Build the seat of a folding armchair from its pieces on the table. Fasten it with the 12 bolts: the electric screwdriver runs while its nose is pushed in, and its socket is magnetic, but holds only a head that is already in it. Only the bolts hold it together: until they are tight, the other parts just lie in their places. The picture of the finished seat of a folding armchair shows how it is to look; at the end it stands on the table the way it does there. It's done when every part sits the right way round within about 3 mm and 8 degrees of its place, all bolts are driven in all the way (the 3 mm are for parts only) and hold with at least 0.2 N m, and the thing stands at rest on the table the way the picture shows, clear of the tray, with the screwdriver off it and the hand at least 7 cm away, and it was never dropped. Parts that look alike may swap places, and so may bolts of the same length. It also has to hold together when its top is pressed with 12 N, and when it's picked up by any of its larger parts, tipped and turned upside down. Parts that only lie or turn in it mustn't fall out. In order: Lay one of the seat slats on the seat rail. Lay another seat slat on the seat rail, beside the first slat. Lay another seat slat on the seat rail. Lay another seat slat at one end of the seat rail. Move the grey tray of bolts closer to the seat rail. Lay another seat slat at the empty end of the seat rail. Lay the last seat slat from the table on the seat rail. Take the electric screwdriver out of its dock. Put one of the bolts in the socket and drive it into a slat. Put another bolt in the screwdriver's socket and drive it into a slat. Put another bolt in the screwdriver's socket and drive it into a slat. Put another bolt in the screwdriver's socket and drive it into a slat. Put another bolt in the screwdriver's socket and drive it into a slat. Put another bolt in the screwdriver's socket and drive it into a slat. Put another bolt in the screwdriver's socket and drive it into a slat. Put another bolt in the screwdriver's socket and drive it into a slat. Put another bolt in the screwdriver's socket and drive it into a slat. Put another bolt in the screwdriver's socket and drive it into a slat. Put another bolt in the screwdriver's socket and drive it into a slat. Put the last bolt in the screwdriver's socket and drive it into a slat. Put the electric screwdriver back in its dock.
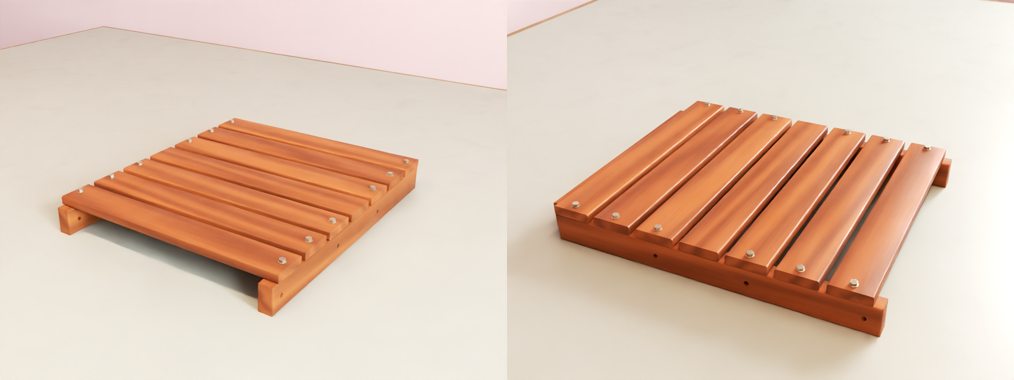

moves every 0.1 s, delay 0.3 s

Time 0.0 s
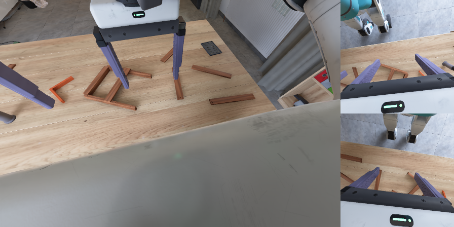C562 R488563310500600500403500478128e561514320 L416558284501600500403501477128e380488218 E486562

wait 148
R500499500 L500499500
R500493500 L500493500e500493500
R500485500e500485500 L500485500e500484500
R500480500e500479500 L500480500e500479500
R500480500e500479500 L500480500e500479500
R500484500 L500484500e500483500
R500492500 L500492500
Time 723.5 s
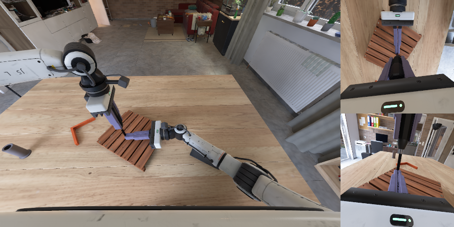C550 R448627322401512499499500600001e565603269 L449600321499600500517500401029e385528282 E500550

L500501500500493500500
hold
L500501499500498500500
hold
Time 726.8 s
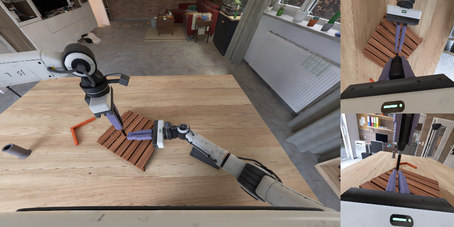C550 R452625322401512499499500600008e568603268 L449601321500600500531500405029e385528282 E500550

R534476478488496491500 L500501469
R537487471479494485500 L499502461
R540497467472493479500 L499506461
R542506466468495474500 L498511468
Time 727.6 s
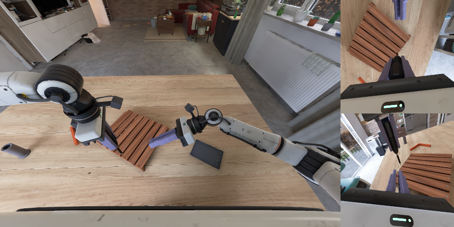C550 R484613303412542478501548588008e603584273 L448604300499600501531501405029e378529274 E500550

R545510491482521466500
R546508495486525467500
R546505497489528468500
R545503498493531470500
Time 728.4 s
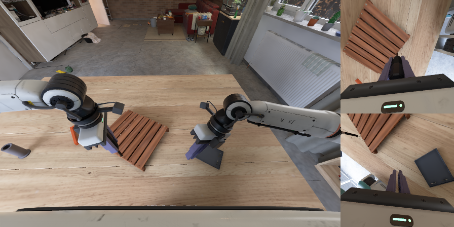C550 R522620293461590482587543526008e617557278 L448608299499600500531500405029e378531274 E500550

R542517500504529483500e506496493
R538528498502521488500
R530534496501511493500 L500499500
R522534495501504497500
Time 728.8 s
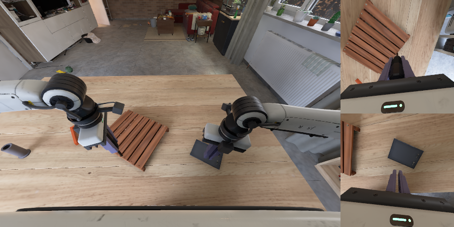C550 R542620293489599497596510473008e621551276 L448608299499600500531500405029e378531274 E500550

R514526495
R508516496
R504507498
hold
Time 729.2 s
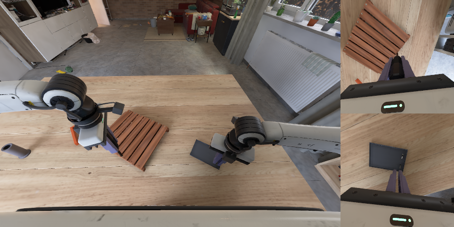C550 R555634291500600500589500454008e625554269 L448608299499600500531500405029e378531274 E500550

hold
hold
hold
hold
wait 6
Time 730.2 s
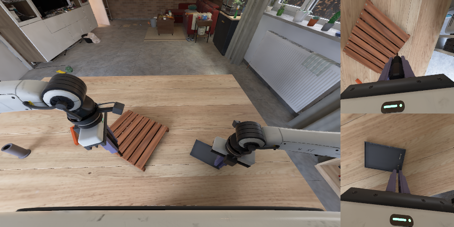C550 R557638290500600500589500454008e626555267 L448608299499600500531500405029e378531274 E500550

hold
hold
hold
hold
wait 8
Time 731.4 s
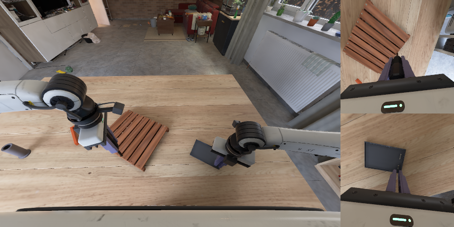C550 R557638290500600500589500454008e626555267 L448608299499600500531500405029e378531274 E500550

hold
hold
hold
hold
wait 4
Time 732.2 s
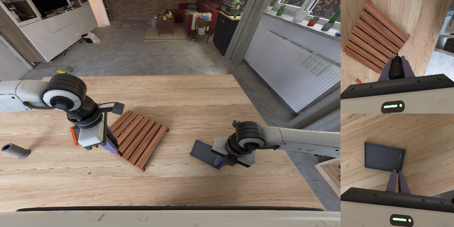C550 R557638290500600500589500454008e626555267 L448608299499600500531500405029e378531274 E500550

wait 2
R500501500
R501504502498500497500 L502500501
R502507503496500493500 L504502502
R502508504496500492500 L503502501
R502507504496500492500 L501501500
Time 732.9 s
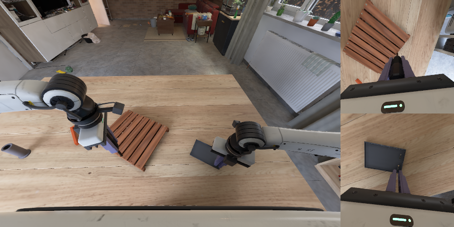C550 R557639290500600500589500454008e626555267 L448608299499600500531500405029e378531274 E500550

R502506502 L501501500
R501505501 L500501500
R501504500 L500501500
R501503500
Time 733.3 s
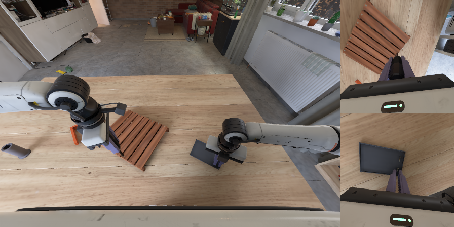C550 R558642292512599494588486455008e620558274 L449609300499600500531500405029e379531276 E500550

R500503500 L500500500
R500502500 L500500500
R500501500 L500501500
R500501500 L500501500
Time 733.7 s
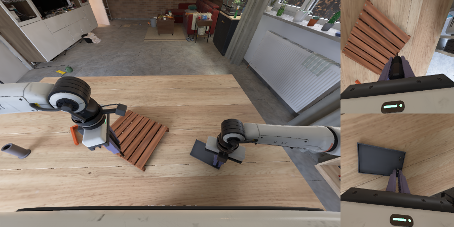C550 R559644292512599494588486455008e619559275 L449610300499600500531500405029e379531276 E500550

R499501500 L500501500
R498501501 L500501500
R498501501502500503500
R499502500503500506500 L500501499
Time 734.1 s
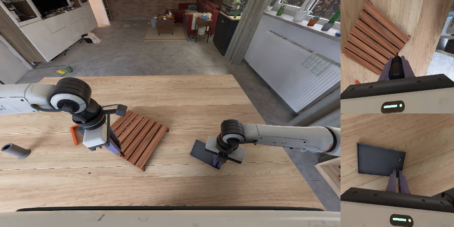C550 R559644292512599494588486455008e619559275 L449610300499600500531500405029e379532276 E500550

R500502499504500508500 L500501499
R499501500504500508500 L500501500
R499501500502500505500
R499501500
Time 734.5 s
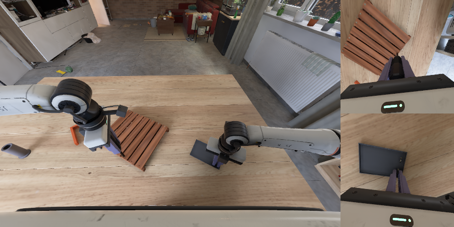C550 R558645293506600497589493454008e621559272 L449611300499600500531500405029e379532276 E500550

hold
R500501500500500500492
hold
hold
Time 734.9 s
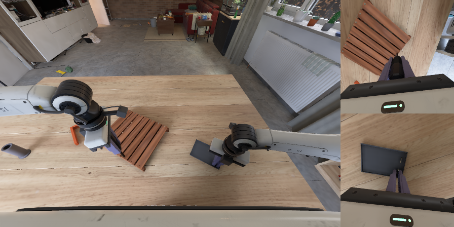C550 R558645293500600500589500454008e625558267 L449612300499600500531500405029e379532276 E500550

hold
R500501500
hold
hold
hold
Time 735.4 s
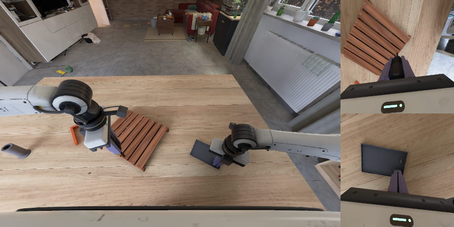C550 R558645293500600500589500454002e625558267 L449612300499600500531500405029e379532276 E500550

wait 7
R500499500
R500493500 L500501500
R500484500 L499502500
R496474500e500488504 L499502500
R491467501 L500502500
R484463502500499500500 L500504500
R477462504499497501500 L500505500
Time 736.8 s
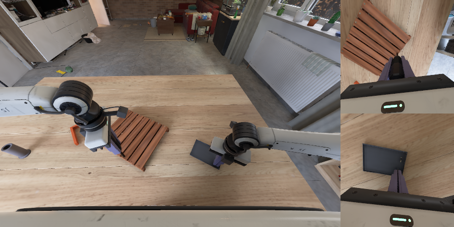C550 R558642293500600500589500454002e625557267 L449612300499600500531500405029e379533276 E500550

R467467504499488506500 L500505500
R459476502499477512500 L499506500
R457489500500469517500
R457499499501464520500e498505501
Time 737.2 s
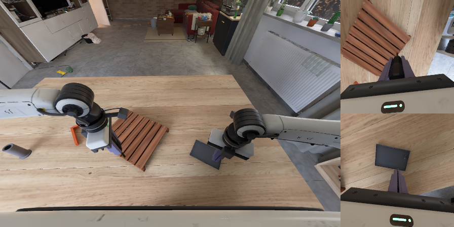C550 R551627294499600500590501456002e622553273 L449614300499600500531500405029e379533276 E500550

R458503499504462522500
R458503500507463524500
R458501502510465526500 L499505500
R459498503514467526500
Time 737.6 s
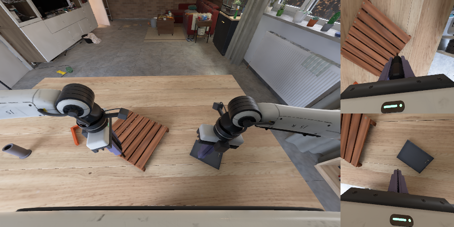C550 R532621295477597495597523499002e619553278 L449614300500600500531500405029e379534276 E500550

R458496506518470527500
R458495508521473528500 L500505500
R460493510525476528500
R461491512528480527500
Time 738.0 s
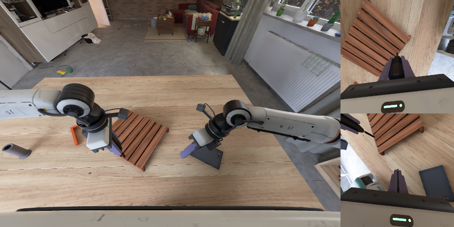C550 R513621296448584488568550553002e618559276 L449614300500600500531500405029e379534276 E500550

R461491515531484526500
R462493517532488525500
R463505517528492521500
R464519514521495516500
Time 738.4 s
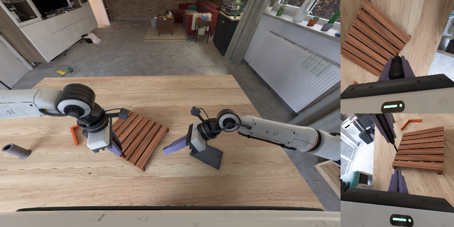C550 R495617300421561490521541589002e615569274 L449614300499600500531500405029e379534277 E500550

R468532509512498509500
R472539505 L499505500
R474534502
R476524501
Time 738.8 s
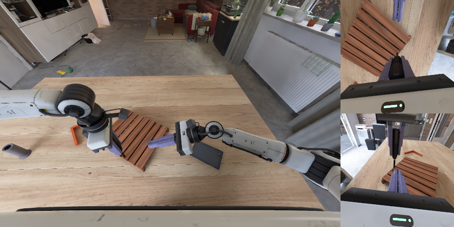C550 R480617307408538497500508600002e605586270 L449614300499600500531500405029e379534277 E500550

R483516501
R490510500
R496506500 L500505500
R500506501
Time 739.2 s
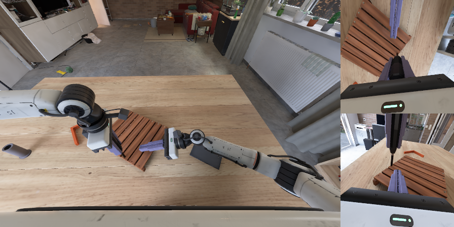C550 R467631309406533498498501600002e591595269 L449615300499600500531500405029e379534276 E500550

R501506501
R501507500
R501508500
R501508500500500498500 L499505501
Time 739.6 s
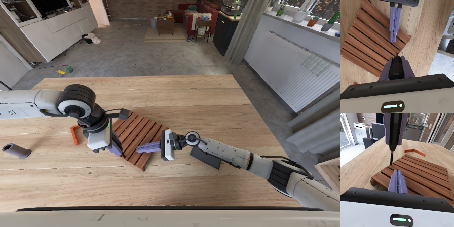C550 R463635309406533499499500600002e588597269 L449615300499600500531500405029e379534277 E500550

hold
L500505501
L500505500
hold
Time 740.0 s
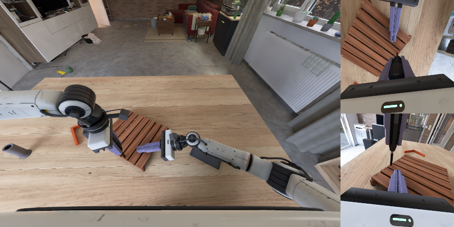C550 R463635309405532499499500600002e588598268 L449615300499600500531500405029e379534277 E500550

hold
L499506500
hold
hold
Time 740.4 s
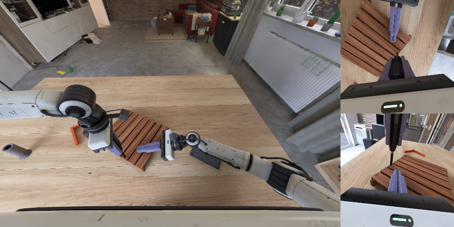C550 R463635309405532499499500600002e588597268 L449615300499600500531500405029e379534277 E500550

hold
L499506501
hold
hold
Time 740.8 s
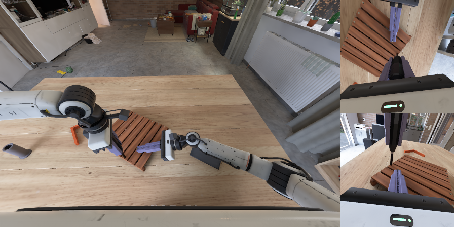C550 R463635309405532499499500600002e588597269 L449615300499600500531500405029e379534277 E500550

hold
hold
hold
hold
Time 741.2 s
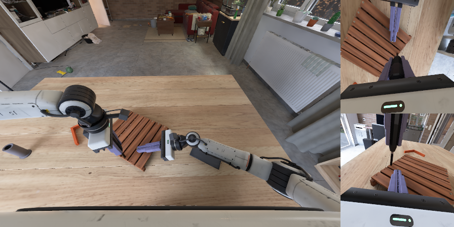C550 R463635309405532499499500600002e588597269 L449615300499600500531500405029e379534277 E500550

L499506500
hold
hold
hold
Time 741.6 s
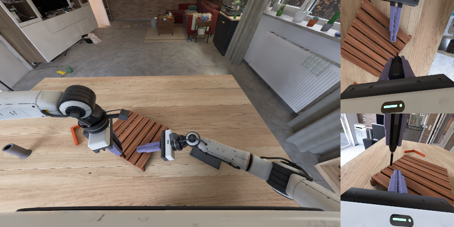C550 R463635309405532499499500600002e588597269 L449616300499600500531500405029e379534277 E500550

hold
hold
hold
hold
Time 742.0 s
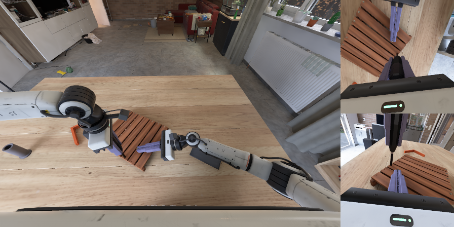C550 R463635309405532499499500600002e588597269 L449616300499600500532500405029e379534277 E500550

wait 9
L499501501
L499496500
L499493500
L500489500
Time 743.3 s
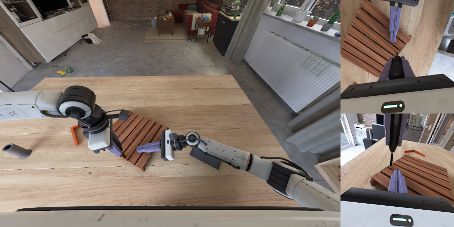C550 R463635309405532499499500600002e588597269 L449616300499600500531500405029e379534277 E500550

L504482502e504489504
R501507500 L509479505
R501501500 L513472509
R501495500500500500500 L518466511
